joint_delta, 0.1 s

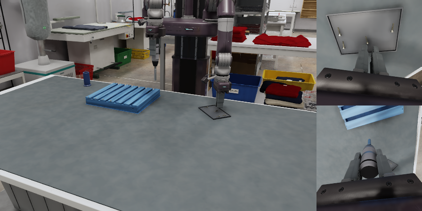R joints -26 38 18 82 -1 41 -58, 473 6 283, 0 -1 -100, -100 9 0, 33. L joints 21 55 48 66 0 10 97, 395 314 37, -1 0 -100, -89 -46 1, 12. Torso joints 839. Base. Camera 1628 515 532, -85 -36 -38, -39 92 0

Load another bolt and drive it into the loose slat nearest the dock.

R500499500501501500499467 L503500500502506500616500 B500500500
